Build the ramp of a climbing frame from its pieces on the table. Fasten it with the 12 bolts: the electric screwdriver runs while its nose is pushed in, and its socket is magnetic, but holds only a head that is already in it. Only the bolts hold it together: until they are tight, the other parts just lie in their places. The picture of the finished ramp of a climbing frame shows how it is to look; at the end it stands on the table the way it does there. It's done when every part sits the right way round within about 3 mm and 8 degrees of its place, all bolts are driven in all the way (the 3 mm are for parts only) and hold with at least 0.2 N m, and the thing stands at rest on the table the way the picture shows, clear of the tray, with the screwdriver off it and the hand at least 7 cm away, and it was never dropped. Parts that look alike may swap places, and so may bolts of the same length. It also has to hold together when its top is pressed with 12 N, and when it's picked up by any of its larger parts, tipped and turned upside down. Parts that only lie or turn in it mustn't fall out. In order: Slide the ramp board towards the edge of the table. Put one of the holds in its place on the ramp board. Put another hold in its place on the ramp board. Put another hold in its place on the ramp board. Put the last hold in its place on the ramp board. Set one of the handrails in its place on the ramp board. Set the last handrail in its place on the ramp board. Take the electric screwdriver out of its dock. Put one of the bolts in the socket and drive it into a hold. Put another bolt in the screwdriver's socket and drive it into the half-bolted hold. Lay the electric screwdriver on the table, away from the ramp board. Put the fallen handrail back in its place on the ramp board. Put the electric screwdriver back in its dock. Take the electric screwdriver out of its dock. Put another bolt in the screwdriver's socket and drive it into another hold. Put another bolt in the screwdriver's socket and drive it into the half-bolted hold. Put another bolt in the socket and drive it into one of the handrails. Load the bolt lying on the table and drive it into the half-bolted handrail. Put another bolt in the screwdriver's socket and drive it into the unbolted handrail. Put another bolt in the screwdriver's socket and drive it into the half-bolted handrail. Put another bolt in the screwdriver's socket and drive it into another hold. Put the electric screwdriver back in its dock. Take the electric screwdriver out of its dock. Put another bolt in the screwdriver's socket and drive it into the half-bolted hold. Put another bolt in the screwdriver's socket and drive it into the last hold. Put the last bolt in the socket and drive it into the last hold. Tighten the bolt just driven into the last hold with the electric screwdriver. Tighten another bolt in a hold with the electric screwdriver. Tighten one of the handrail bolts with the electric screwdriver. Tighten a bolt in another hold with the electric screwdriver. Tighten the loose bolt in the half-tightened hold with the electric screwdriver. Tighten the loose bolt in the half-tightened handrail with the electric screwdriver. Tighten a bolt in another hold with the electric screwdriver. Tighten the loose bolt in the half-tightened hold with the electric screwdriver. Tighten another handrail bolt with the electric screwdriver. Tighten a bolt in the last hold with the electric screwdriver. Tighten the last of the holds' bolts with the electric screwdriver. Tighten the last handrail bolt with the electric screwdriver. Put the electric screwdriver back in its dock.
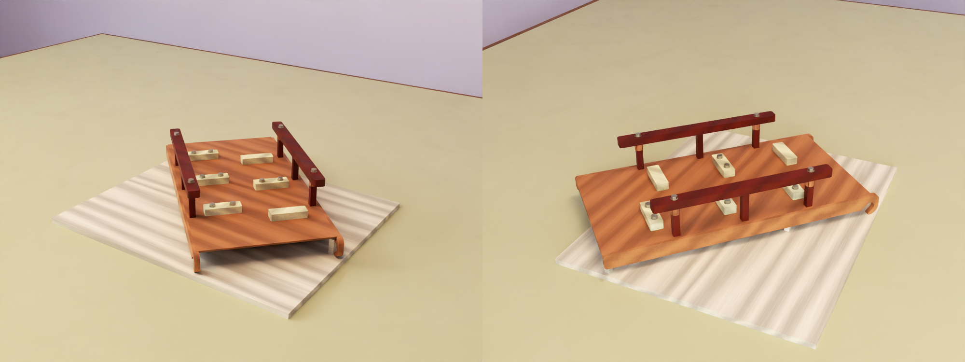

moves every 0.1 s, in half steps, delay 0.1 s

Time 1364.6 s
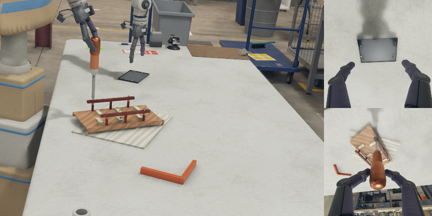C521 R453616691540592499513495599029t500476645i500521646e412530646 L487657818500600500533500595114t500566646i500435647e455566855

hold
hold
hold
hold
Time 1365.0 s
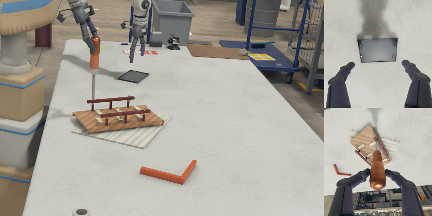C521 R453616691540592499513495599029t500476645i500521646e412530646 L487657818500600500533500595114t500566646i500435647e455566855

R498496498
R497494496
R499494496
hold
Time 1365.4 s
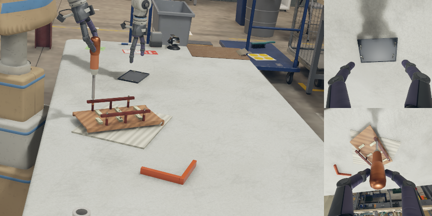C521 R453616691540592499513495599029t500476645i500521646e412530646 L487657818500600500533500595114t500566646i500435647e455566855

hold
hold
R496498499
hold
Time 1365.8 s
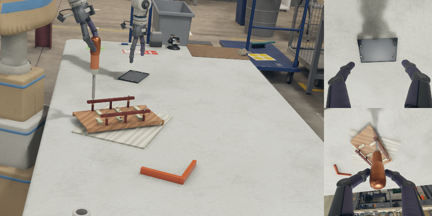C521 R454615691540592499513495599029t500476645i500521646e412530646 L487657818500600500533500595114t500566646i500435647e455566855

R496498499
hold
hold
R498498498
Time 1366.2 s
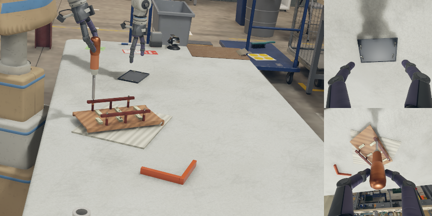C521 R453616691540592499513495599029t500476645i500521646e412530646 L487657818500600500532500595114t500566646i500435647e455566855

hold
hold
R496498499
hold
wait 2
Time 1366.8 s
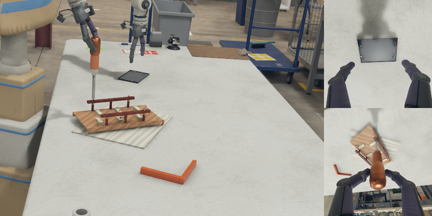C521 R453616691540592499513495599029t500476645i500521646e412530646 L487657818500600500533500595114t500566646i500435647e455566855

hold
hold
hold
hold
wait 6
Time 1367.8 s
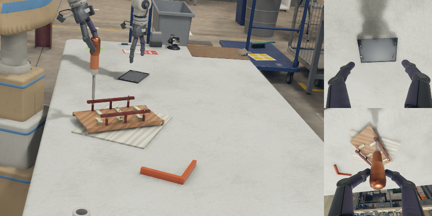C521 R453616691540592499513495599029t500476645i500521646e412530646 L487657818500600500533500595114t500566646i500435647e455566855

hold
hold
hold
hold
hold
hold
hold
hold
hold
Ri500466484
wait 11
R498496498
R498494500
R496494501
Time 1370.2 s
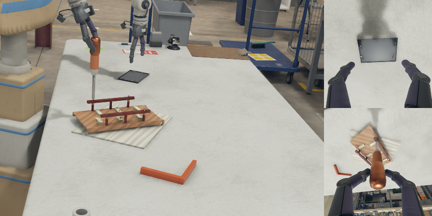C521 R453616691540592499513495599029t500476645i500521646e412530646 L487657818500600500533500595114t500566646i500435647e455566855

R496494503t500524490
hold
hold
R496498499
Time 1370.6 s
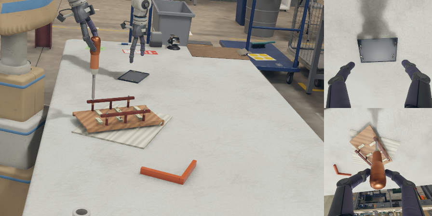C521 R453615692540592499513495599029t500476645i500522646e412530646 L487657818500600500533500595114t500566646i500435647e455566855

R496500499
R496500499
R496500499
hold
R498500498
hold
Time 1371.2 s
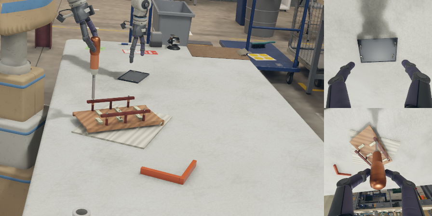C521 R453616692540592499513495599029t500476645i500522646e412530646 L487657818500600500532500595114t500566646i500435647e455566855

hold
hold
hold
hold
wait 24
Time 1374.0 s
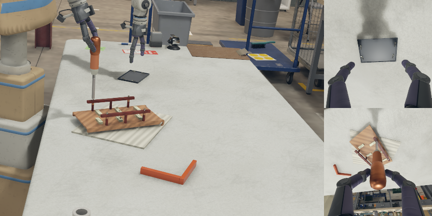C521 R453616692540592499513495599029t500476645i500522646e412530646 L487657818500600500533500595114t500566646i500435647e455566855

hold
hold
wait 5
R496498499
R496494499
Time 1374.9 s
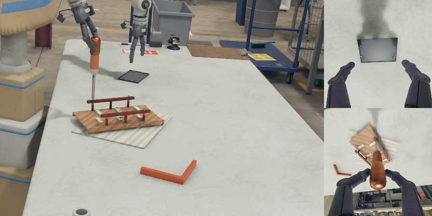C521 R453616692540592499513495599029t500476645i500522646e412530646 L487657818500600500533500595114t500566646i500435647e455566855

R497492496
hold
R497494496
hold
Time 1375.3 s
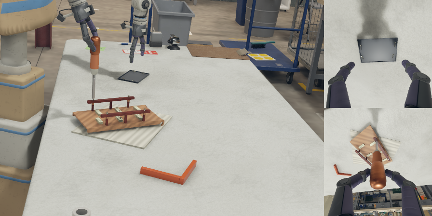C521 R453615691540592499513495599029t500476645i500522646e412530646 L487657818500600500533500595114t500566646i500435647e455566855

R498498498
hold
R496500499
R496500499
hold
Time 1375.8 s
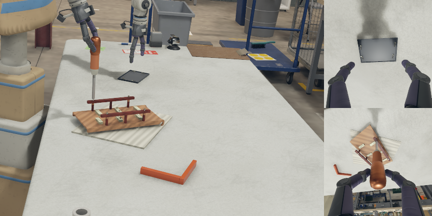C521 R453616691540592499513495599029t500476645i500522646e412530646 L487657818500600500532500595114t500566646i500435647e455566855

hold
hold
hold
hold
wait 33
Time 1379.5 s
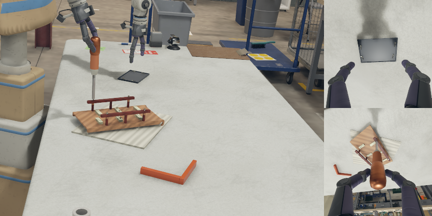C521 R453616691540592499513495599029t500476645i500522646e412530646 L487657818500600500533500595114t500566646i500435647e455566855

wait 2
R498496498
R498494498
R498492500
R496492503
R496494503
hold
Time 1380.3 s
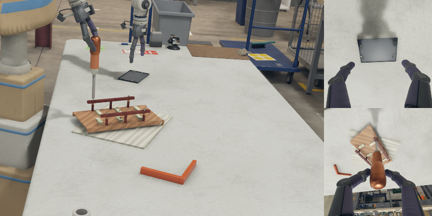C521 R453615691540592499513495599029t500476645i500522646e412530646 L487657818500600500533500595114t500566646i500435647e455566855

R498498500
Ri500466483
R496500499
hold
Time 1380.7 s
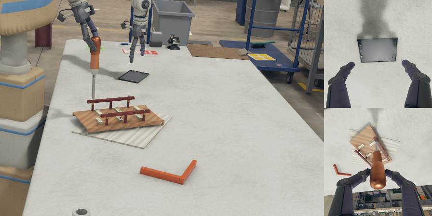C521 R453616692540592499513495599029t500476645i500522646e412530646 L487657818500600500532500595114t500566646i500435647e455566855

hold
hold
R498498498
hold
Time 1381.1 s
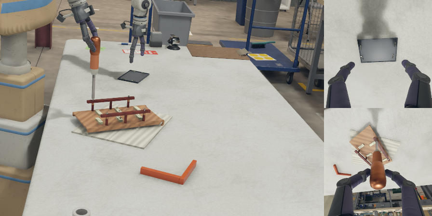C521 R453616692540592499513495599029t500476645i500522646e412530646 L487657818500600500532500595114t500566646i500435647e455566855

hold
hold
hold
hold
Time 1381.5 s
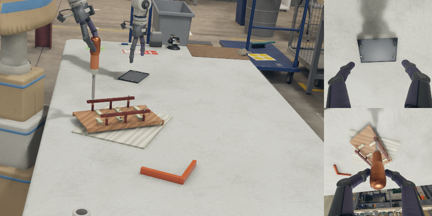C521 R453616692540592499513495599029t500476645i500522646e412530646 L487657818500600500533500595114t500566646i500435647e455566855

hold
hold
hold
hold
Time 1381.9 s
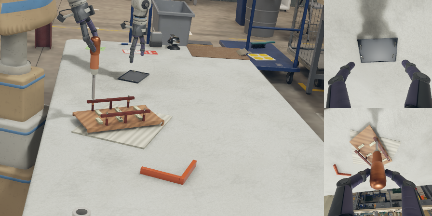C521 R453616692540592499513495599029t500476645i500522646e412530646 L487657818500600500533500595114t500566646i500435647e455566855

hold
hold
hold
hold
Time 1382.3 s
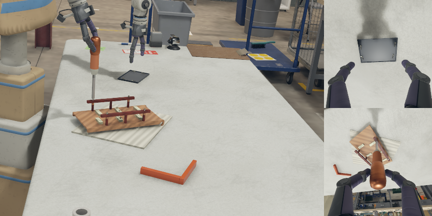C521 R453616692540592499513495599029t500476645i500522646e412530646 L487657818500600500533500595114t500566646i500435647e455566855

hold
hold
hold
hold
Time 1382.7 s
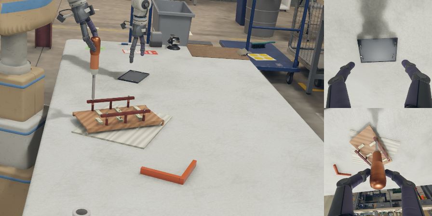C521 R453616692540592499513495599029t500476645i500522646e412530646 L487657818500600500533500595114t500566646i500435647e455566855

hold
hold
hold
hold
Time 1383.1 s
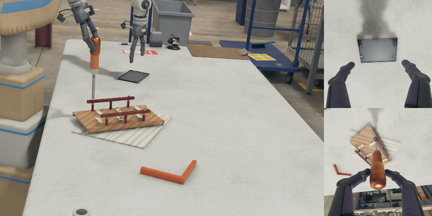C521 R453616692540592499513495599029t500476645i500522646e412530646 L487657818500600500533500595114t500566646i500435647e455566855

hold
hold
hold
hold
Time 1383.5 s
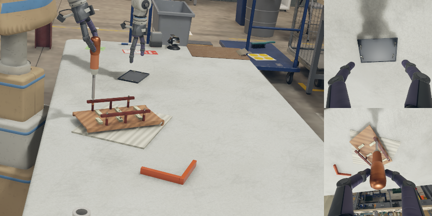C521 R453616692540592499513495599029t500476645i500522646e412530646 L487657818500600500533500595114t500566646i500435647e455566855

hold
hold
hold
hold
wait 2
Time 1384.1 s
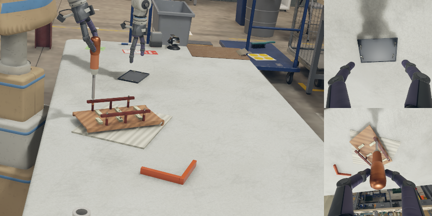C521 R453616692540592499513495599029t500476645i500522646e412530646 L487657818500600500533500595114t500566646i500435647e455566855

hold
hold
hold
hold
hold
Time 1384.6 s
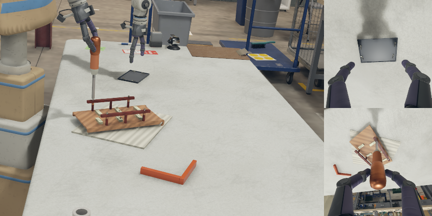C521 R453616692540592499513495599029t500476645i500522646e412530646 L487657818500600500533500595114t500566646i500435647e455566855

R498494498
hold
R497494496
R497494496
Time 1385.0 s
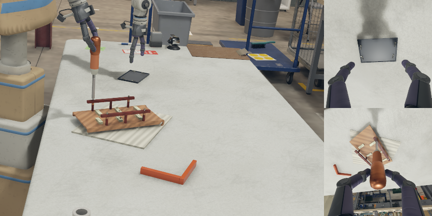C521 R453616692540592499513495599029t500476645i500522646e412530646 L487657818500600500533500595114t500566646i500435647e455566855

R498496498
hold
R498500498
hold
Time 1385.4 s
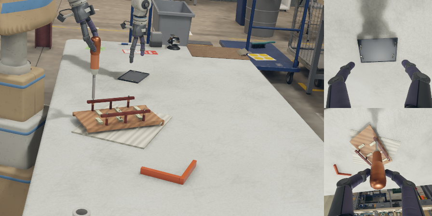C521 R454615691540592499513495599029t500476645i500522646e412530646 L487657818500600500533500595114t500566646i500435647e455566855

R496500499
hold
hold
hold
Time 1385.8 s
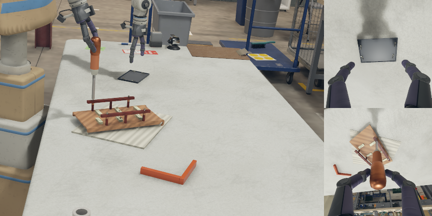C521 R453616691540592499513495599029t500476645i500522646e412530646 L487657818500600500532500595114t500566646i500435647e455566855

hold
hold
hold
hold
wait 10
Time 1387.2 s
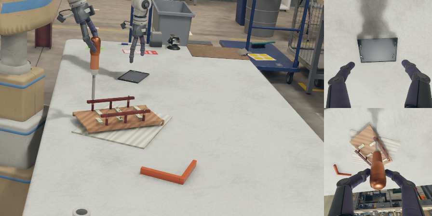C521 R453616691540592499513495599029t500476645i500522646e412530646 L487657818500600500533500595114t500566646i500435647e455566855

hold
hold
hold
hold
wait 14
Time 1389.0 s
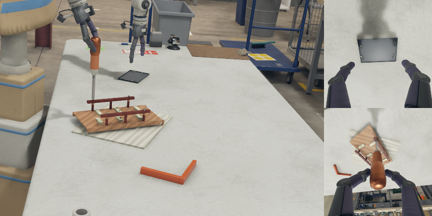C521 R453616691540592499513495599029t500476645i500522646e412530646 L487657818500600500533500595114t500566646i500435647e455566855

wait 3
R498500498
R498504498
R496506499
R496508499
R495508497t500523491
hold
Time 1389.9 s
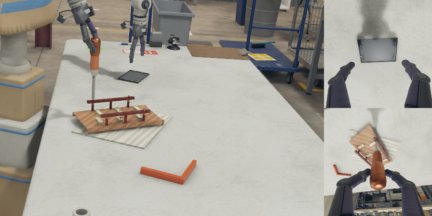C521 R453617691540591499513495599029t500476645i500522646e413531646 L487657818500600500532500595114t500566646i500435647e455566855

hold
R498504498
hold
hold
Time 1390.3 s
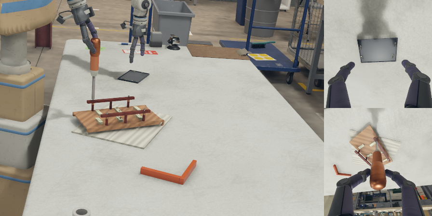C521 R453617691541591499513495599029t500476645i500522646e413531646 L487657818500600500532500595114t500566646i500435647e455566855

hold
hold
hold
hold
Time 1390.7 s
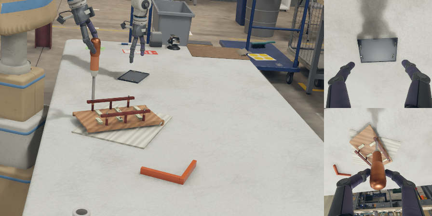C521 R453617691540591499513495599029t500476645i500522646e413531646 L487657818500600500533500595114t500566646i500435647e455566855

hold
hold
R498504498
hold
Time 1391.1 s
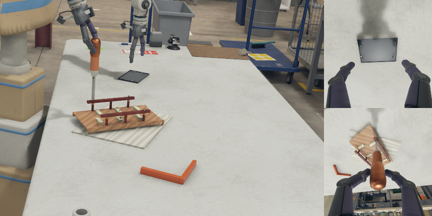C521 R453617691540591499513495599029t500476645i500522646e413531646 L487657818500600500533500595114t500566646i500435647e455566855

hold
R495504497
hold
R496504499
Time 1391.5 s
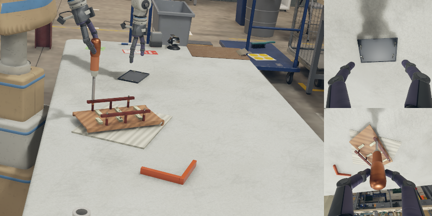C521 R454617691540591499513495599029t500476645i500522646e413532646 L487657818500600500533500595114t500566646i500435647e455566855

R496502501
R498496500
R498494498
hold
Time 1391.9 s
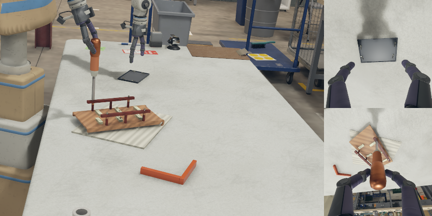C521 R453617691540591499513495599029t500476645i500522646e413531646 L487657818500600500533500595114t500566646i500435647e455566855

hold
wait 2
R498498498
hold
hold
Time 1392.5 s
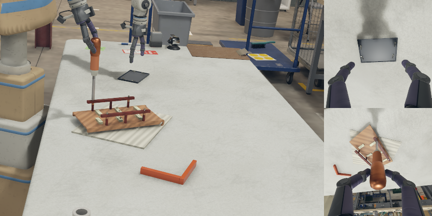C521 R454617691540592499513495599029t500476645i500522646e413531646 L487657818500600500533500595114t500566646i500435647e455566855

hold
hold
R496482501
R496454501e484470499
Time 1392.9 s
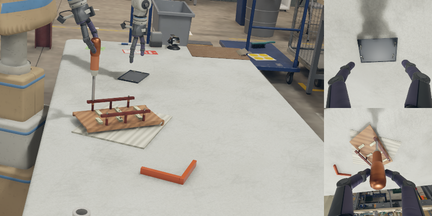C521 R454616691540592499513495599029t500476645i500521646e413531646 L487657818500600500533500595114t500566646i500435647e455566855

R496448501t500524490
R496468501
hold
R498496498
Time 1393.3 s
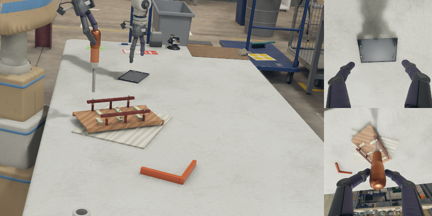C521 R453610692540592499513495599029t500476645i500521646e410526646 L487657818500600500532500595114t500566646i500435647e455566855

hold
hold
hold
hold
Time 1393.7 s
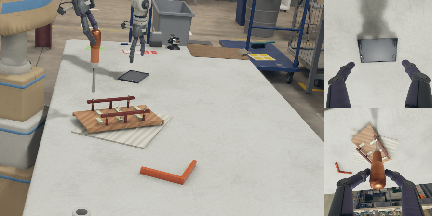C521 R453610691540592499513495599029t500476645i500521646e410526646 L487657818500600500533500595114t500566646i500435647e455566855

hold
hold
hold
hold
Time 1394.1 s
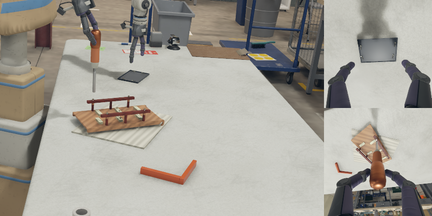C521 R453610691540592499513495599029t500476645i500521646e410526646 L487657818500600500532500595114t500566646i500435647e455566855

hold
hold
hold
hold
hold
hold
hold
hold
hold
hold
hold
hold
hold
hold
hold
hold
hold
hold
hold
hold
hold
hold
hold
Ri500467484
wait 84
Lt500497500i500502500
L498498500500504500500t500487500i500511500
L498502502500508498500i500511500
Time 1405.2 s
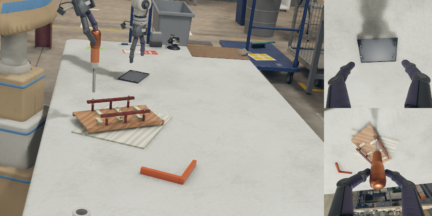C521 R453610691540592499513495599029t500476645i500521646e410526646 L487657818500600500533500595113t500565646i500435647e455566855

L501508506500520498500i500511500
L504514509500532498500t500496500i500511500
L504518511500540498500t500497500i500511498
L505520513501544496500t500495500i500512494
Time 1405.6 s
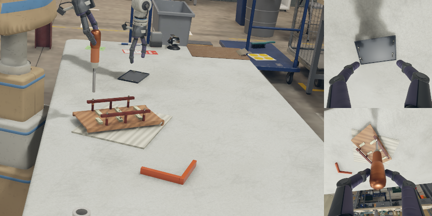C521 R453610691540592499513495599029t500476645i500521646e410526646 L488659820501600500545500589087t500553646i500449647e455567855

L505520515501544496500t500493500i500512488
L505522515501544496500t500492496i500512486
L505520513501542496500t500492494i500511490
L505520513501544496500t500492491i500505495
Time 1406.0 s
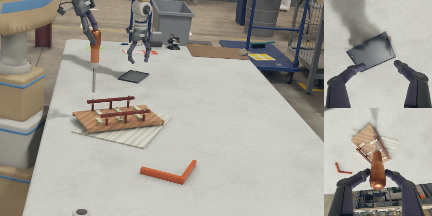C521 R453610691540592499513495599029t500476645i500521646e410526646 L490664823503600500570498571063t500545646i500466636e454568856

L505520513501542496500t500489488i500503498
L505520513501544496500t500489490i500503500
L503520514503542495500t500492494i500503500
L503520514503544495500t500496499i500501500
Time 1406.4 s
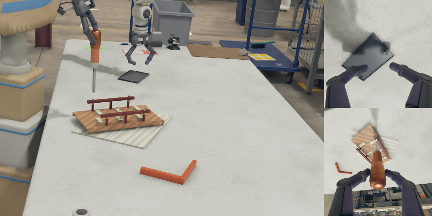C521 R453610691540592499513495599029t500476645i500521646e410526646 L491669826505600500588496547043t500532632i500472631e454570856

L503520514503544495500t500504504i500505498
L503520514503544495500t500500502i500511496
L505520515503542495500t500494499i500515494
L505520515503540495500t500492495e505502493
